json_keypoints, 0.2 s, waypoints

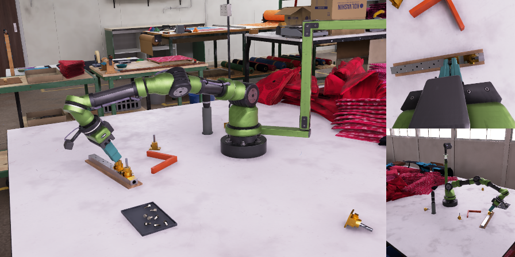R 358 -325 76, -44 25 -86, 51 86 -1, 7. Camera 1451 399 540, -89 -36 -29, -37 93 -4
{"arm": {"points": [410.6, -355.4, 179.5, 350.8, -336.9, 76.2, 364.5, -313.6, 75.9]}}

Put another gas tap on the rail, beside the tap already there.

{"arm": {"points": [410.5, -355.3, 174.5, 352.5, -334.1, 71.1, 362.8, -316.5, 71.0]}}
